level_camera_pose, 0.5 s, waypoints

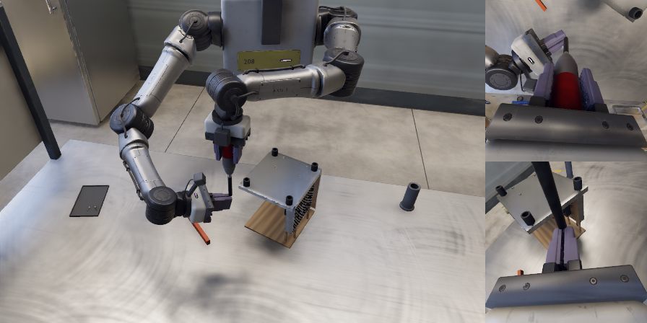R -50 740 722, 92 24 31, 32 0 -95, 2. L -37 582 728, 0 100 -2, 95 -1 -30, 34. Base. Camera 960, 0 64 77, 100 1 0
R488685430592524531532500405002 L491645432500600498595499470034 B500500500

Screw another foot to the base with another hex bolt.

R487685431592524531532500405000 L491645432500600500595500470000
